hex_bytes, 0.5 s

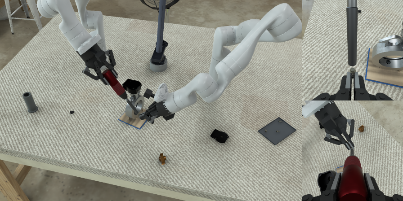R -158 668 804, 52 84 -18, -69 28 -66, 35. L -26 838 761, -69 69 22, 31 0 95, 3. Camera 989, 0 70 71, 100 0 0

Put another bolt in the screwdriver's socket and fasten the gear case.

8017FF801800800800B6C8657F87EC7EC80A7E8FFF
